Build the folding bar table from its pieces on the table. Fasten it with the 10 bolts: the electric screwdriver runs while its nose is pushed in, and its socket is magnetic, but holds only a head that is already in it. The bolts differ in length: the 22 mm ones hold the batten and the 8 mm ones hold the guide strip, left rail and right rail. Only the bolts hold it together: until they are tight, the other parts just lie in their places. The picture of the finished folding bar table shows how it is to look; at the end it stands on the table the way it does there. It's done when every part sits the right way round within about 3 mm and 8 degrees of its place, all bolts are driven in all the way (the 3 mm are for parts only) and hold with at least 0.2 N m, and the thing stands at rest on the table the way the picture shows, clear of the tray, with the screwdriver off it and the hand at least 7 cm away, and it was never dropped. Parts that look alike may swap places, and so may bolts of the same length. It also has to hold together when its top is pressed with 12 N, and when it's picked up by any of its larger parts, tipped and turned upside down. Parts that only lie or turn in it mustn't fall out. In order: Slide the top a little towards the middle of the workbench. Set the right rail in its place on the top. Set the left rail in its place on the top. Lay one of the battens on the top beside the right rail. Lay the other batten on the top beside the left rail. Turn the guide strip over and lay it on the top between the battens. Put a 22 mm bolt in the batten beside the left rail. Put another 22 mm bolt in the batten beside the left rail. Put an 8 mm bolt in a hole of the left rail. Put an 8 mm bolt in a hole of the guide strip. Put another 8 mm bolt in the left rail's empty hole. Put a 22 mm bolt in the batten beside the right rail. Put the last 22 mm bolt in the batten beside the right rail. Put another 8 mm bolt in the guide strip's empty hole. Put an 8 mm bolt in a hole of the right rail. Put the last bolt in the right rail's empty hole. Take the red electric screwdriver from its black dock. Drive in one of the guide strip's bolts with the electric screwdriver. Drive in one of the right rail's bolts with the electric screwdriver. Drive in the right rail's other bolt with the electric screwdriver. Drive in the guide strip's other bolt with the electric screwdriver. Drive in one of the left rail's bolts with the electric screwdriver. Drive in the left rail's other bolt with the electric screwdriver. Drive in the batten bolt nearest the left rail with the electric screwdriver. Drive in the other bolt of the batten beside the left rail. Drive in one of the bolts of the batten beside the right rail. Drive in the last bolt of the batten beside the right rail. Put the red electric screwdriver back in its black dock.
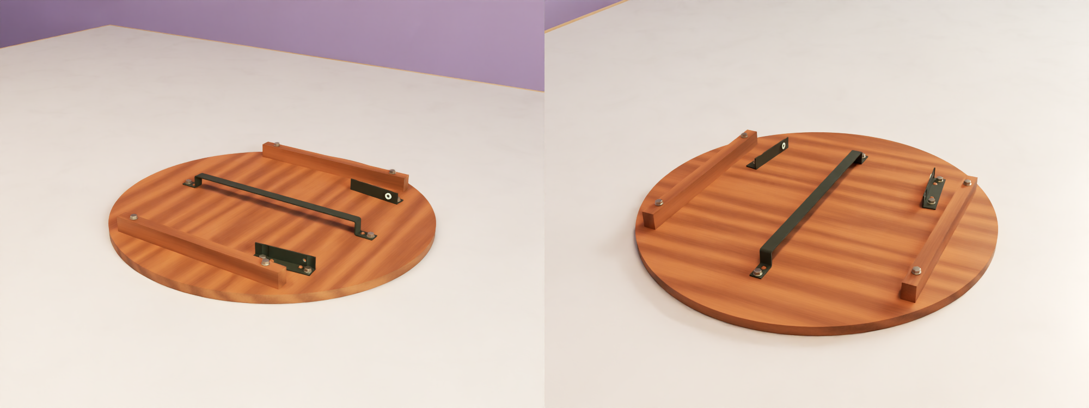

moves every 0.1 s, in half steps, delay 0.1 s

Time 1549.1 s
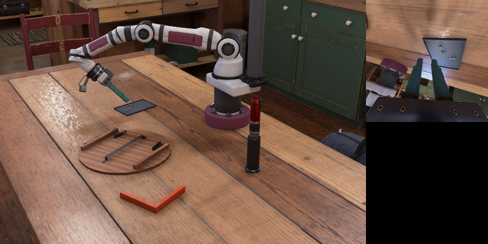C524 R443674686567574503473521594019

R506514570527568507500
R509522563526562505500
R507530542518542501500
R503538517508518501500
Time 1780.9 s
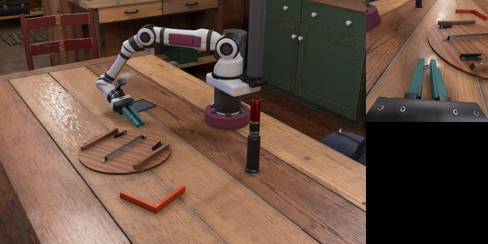C524 R458685650560540431424501435013

hold
hold
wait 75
R500490500502498500500
R500468500
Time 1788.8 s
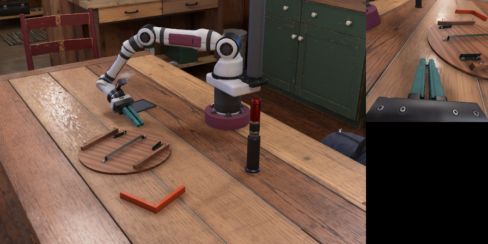C524 R458685650560540431424501435006

R505452495510494502500
R514450490522486502500
R519460485534478504500
R522476482542474506500
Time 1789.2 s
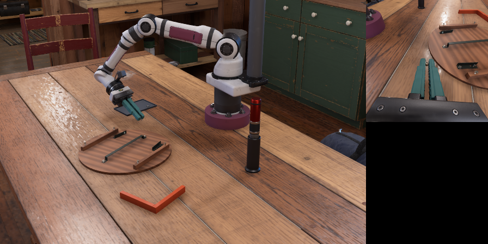C524 R459676649562547438428505431006

R520488481545474510500
R517492483546474516500
R513494484543476520500
R511496484542478526500
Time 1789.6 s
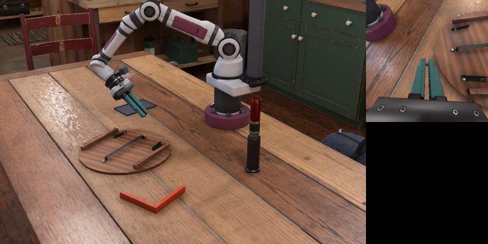C524 R464673645566569470440524424006

R510498479539480531500
R505498474534482535500
R504498466530482538500
R506500456523482543500
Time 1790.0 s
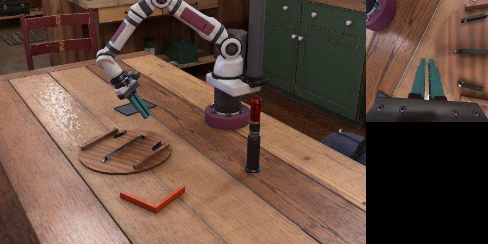C524 R466673641550587503445534424006

R510500445514482545500
R514500431506482548500
R524504423496484544500
R537510419487484538500
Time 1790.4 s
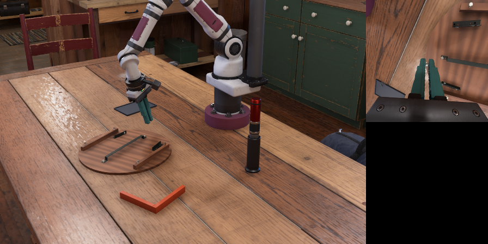C524 R468673629516597520446526420006

R546516425482484529500
R551520434480486521500
R541528455484492511500
R522534478489496502500
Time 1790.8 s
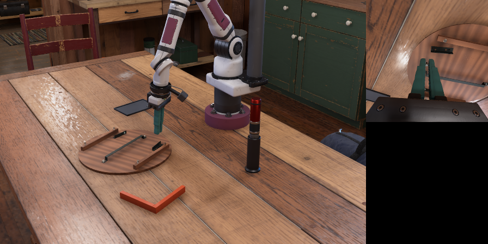C524 R478676612489599510452504412006

R509526494
hold
R500502502
hold
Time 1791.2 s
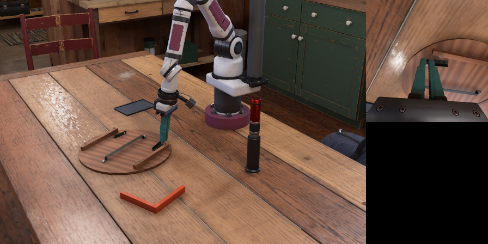C524 R481681609488599506454499411006

hold
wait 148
R498504498
R498506498498500500500
R498508498
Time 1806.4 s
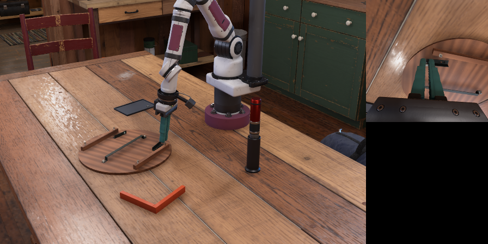C524 R481681609488599506454500411006

R496508497
R498504498
hold
hold
